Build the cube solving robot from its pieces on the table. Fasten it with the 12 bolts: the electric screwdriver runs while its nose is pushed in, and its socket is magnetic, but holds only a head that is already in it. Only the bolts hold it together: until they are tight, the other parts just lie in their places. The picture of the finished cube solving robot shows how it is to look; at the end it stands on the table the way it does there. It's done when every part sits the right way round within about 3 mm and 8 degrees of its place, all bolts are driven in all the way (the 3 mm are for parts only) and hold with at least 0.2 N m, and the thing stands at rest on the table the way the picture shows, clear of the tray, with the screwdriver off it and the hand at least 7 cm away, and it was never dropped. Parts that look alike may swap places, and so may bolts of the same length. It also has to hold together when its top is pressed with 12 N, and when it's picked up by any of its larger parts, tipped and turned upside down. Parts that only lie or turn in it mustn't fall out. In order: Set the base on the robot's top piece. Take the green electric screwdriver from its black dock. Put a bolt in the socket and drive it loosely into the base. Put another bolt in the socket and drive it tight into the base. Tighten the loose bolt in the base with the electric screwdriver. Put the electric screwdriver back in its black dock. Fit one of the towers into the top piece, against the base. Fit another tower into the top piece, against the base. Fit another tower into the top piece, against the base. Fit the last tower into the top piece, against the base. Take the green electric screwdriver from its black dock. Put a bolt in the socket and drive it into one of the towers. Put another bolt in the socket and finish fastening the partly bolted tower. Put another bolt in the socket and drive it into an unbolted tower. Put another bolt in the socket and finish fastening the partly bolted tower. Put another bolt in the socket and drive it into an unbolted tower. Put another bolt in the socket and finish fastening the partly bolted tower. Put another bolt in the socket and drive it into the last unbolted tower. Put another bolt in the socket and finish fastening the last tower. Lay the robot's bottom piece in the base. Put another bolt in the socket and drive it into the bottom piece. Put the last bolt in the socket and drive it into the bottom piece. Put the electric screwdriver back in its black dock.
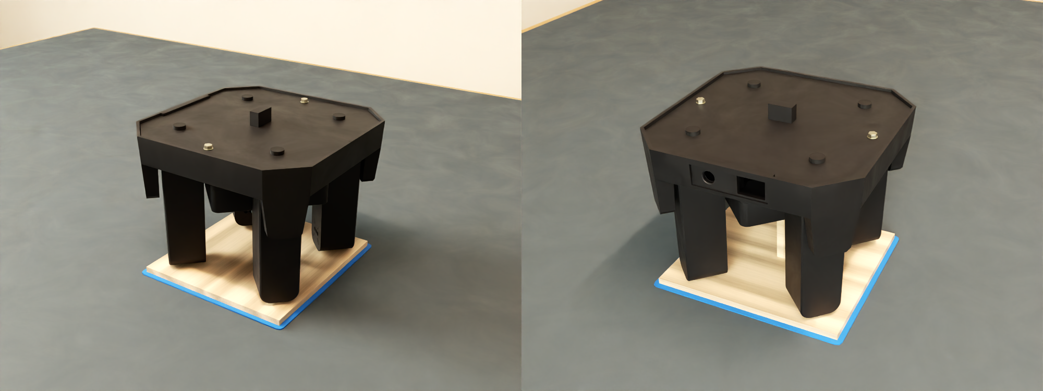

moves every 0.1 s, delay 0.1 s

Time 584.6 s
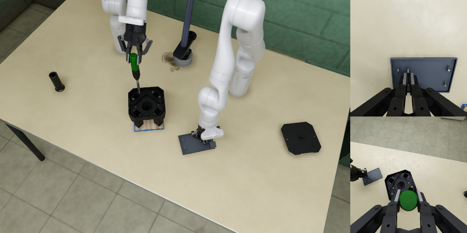C559 R464723453488585449403501525030e435630558 L536799405500600500402500480005e553647430

hold
hold
hold
hold
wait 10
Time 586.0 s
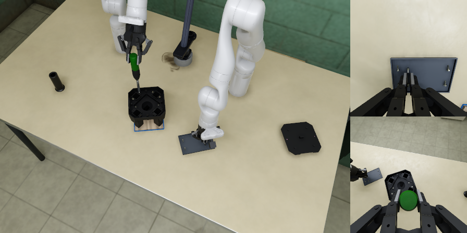C559 R464723453488585449403501525030e435630558 L536799405500600500402500480005e553647430

hold
hold
hold
hold
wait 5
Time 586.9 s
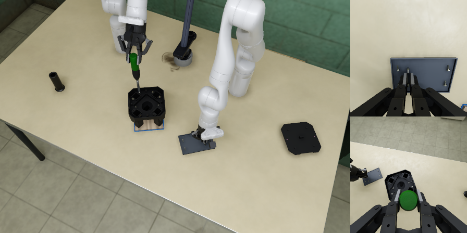C559 R464723453488585449403501525030e435630558 L536799405500600500402500480005e553647430

hold
hold
hold
hold
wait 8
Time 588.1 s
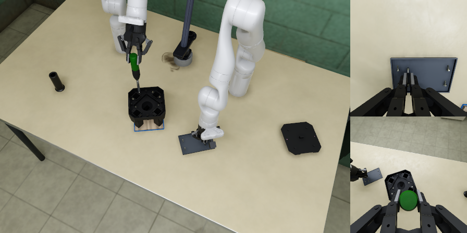C559 R464723453488585449403501525030e435630558 L536799405500600500402500480005e553647430

hold
hold
hold
hold
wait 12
